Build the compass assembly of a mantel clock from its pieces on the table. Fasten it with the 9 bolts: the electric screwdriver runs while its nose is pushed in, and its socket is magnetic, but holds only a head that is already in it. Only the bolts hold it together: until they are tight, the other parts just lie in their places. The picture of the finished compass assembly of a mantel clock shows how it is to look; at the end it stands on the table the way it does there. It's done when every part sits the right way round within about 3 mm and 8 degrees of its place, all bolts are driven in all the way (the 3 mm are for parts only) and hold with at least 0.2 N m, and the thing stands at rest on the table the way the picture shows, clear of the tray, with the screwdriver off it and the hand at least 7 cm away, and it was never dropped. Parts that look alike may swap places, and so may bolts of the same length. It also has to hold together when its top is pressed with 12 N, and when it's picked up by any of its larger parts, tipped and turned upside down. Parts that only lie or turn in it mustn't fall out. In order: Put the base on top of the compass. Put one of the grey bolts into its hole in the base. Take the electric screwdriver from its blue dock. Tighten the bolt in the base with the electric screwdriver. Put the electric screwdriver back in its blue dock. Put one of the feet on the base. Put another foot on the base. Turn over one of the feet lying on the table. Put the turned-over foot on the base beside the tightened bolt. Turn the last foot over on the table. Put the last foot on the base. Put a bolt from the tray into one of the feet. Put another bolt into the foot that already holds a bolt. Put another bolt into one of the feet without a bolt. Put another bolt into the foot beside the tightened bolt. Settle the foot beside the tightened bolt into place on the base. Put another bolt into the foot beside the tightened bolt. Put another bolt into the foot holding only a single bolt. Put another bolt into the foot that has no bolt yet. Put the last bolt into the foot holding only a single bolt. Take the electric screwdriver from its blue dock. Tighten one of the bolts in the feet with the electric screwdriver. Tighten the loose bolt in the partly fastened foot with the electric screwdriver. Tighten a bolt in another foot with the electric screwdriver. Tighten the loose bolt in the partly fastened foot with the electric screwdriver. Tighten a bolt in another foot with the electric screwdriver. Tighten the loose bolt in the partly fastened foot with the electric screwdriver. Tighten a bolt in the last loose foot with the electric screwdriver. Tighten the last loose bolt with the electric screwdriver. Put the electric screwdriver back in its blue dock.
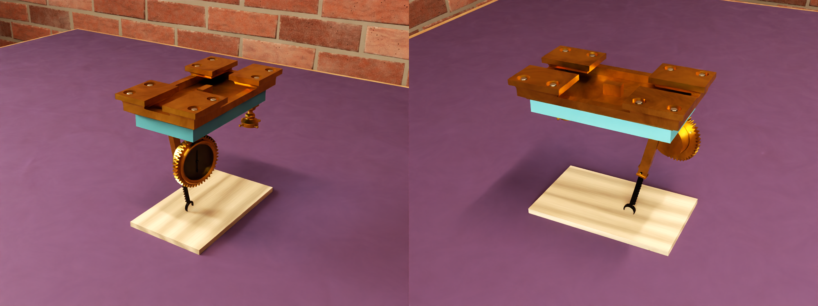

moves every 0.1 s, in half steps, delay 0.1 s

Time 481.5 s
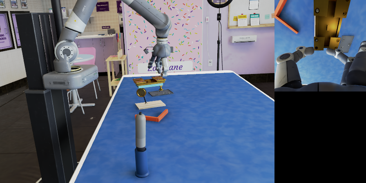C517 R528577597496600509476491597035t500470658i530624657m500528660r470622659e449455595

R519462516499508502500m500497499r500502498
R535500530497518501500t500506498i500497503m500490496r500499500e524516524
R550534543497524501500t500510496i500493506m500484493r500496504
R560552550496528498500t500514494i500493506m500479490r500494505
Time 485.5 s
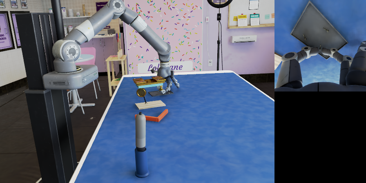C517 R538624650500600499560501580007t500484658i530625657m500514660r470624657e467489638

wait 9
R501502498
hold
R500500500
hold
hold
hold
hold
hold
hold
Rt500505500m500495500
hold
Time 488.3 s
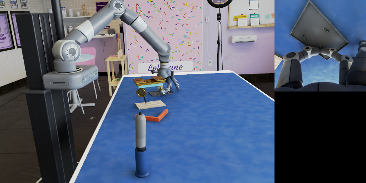C517 R538625650500600499560500580000t500487658i530621661m500510660r470619662e467489638

Ri500497502r500495503
Rr500496503
hold
hold
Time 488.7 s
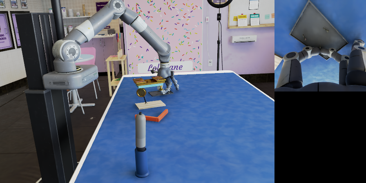C517 R538625650500600500560500580000t500487658i530613667m500509660r470613666e467489638

hold
Rm500496498
R500494500i500503498r500497502
R500484500498502499500t500503498i500502498r500496502
R492480503497516496500i500502498r500496502
R482482505495534491500r500496502
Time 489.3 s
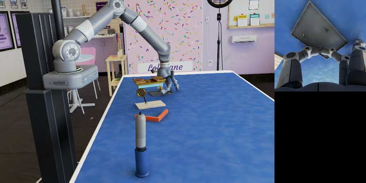C517 R538623650501600499562500579000t500487658i530613666m500509660r470609669e465487638

R472488507493550486500i500496503r500497502e441490554
R469494510490562484500i500494504
R466498511485568484500
R466500511483570485500i500497501
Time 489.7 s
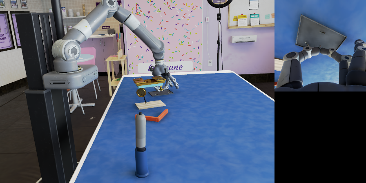C517 R532620651509599491588496548000t500487658i530610669m500509660r470606671e450487652

R466500511482568487500i500498501
R468500512481568489500i500497501
R471500511479566492500
R471500511478566496500
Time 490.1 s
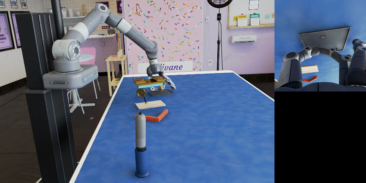C517 R524620653507595471599490491000t500487658i530605671m500509660r470606671e437499667

R471500511478566499500e487578538
R471502511479566503500
R471502511480568506500
R474502508479566508500
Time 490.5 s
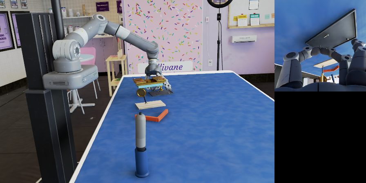C517 R518620656491590458586485450000t500487658i530605671m500509660r470606671e437514673

R475502506481566511500
R473502505484568515500
R474500503485566517500
R473498501489566519500e568534468
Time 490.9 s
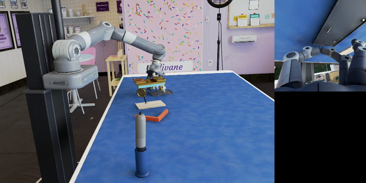C517 R510620658459581459547480414000t500487658i530605671m500509660r470606671e450523669

R476502500493560519500
R478506499496552518500
R487512500499534513500
R496518500499514506500
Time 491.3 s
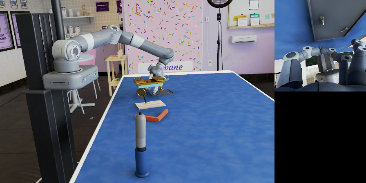C517 R506620658438574474516479404000t500487658i530605671m500509660r470606671e460528664

R500514500501504503500
hold
hold
hold
